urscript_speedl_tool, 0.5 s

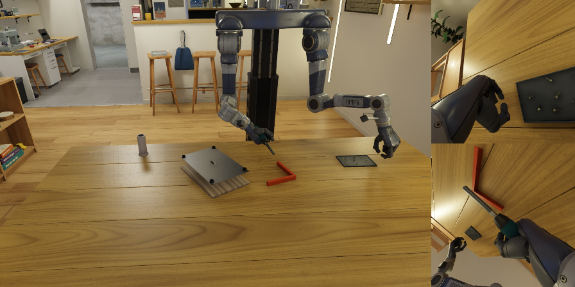R 254 554 1201, 99 -1 12, 3 99 -14, 0, tips 35 63 103, 20 37 69, 5 36 69, -9 31 66, -21 29 65. L 728 646 1166, -2 97 26, -38 -25 89, 2, tips 18 -34 107, 19 -59 108, 6 -43 74, -10 -40 66, -21 -39 60. Base. Camera 677, -1 44 90, 100 2 0

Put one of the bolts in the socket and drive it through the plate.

speedl(in_tool([-0.072, 0.015, 0.203, -0.03, -0.67, 0.10]), a=5) # right
rq_move(255) # right
set_thumb([0.000, 0.000, 0.000]) # right
set_index([0.000, 0.000, 0.000]) # right
set_middle([0.000, 0.000, 0.000]) # right
set_ring([0.000, 0.000, 0.000]) # right
set_little([0.000, 0.000, 0.000]) # right
speedl(in_tool([-0.002, 0.000, 0.000, 0.00, 0.00, 0.00]), a=5) # left
rq_move(250) # left
set_thumb([0.000, 0.000, 0.000]) # left
set_index([0.000, 0.000, 0.000]) # left
set_middle([0.000, 0.000, 0.000]) # left
set_ring([0.000, 0.000, 0.000]) # left
set_little([0.000, 0.000, 0.000]) # left
set_base([0.000, 0.000, 0.000])
